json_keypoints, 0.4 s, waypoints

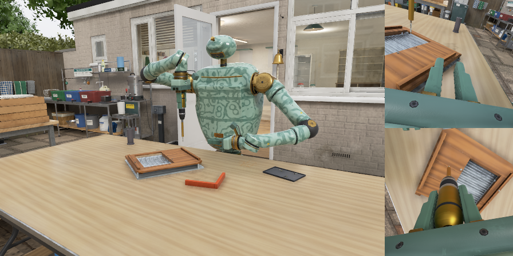R 467 -23 1050, -1 0 -100, 98 18 -1, 30. L 378 84 874, 0 -100 -8, -100 0 0, 18. Base. Camera 1456 730 1182, -80 -56 -19, -57 82 -2
{"right": {"points": [467.3, -22.9, 1170.2, 441.8, -27.2, 1050.3, 491.3, -18.4, 1050.0]}, "left": {"points": [378.3, 204.0, 883.5, 359.0, 84.4, 873.7, 396.7, 84.3, 873.5]}, "base": [0.0, 0.0, 0.000]}

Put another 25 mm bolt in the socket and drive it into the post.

{"right": {"points": [571.8, -143.5, 1145.1, 553.9, -146.7, 1025.0, 590.9, -140.2, 1025.2]}, "left": {"points": [378.2, 204.0, 883.6, 358.9, 84.5, 873.7, 396.5, 84.3, 873.6]}, "base": [-0.1, -0.3, 0.000]}
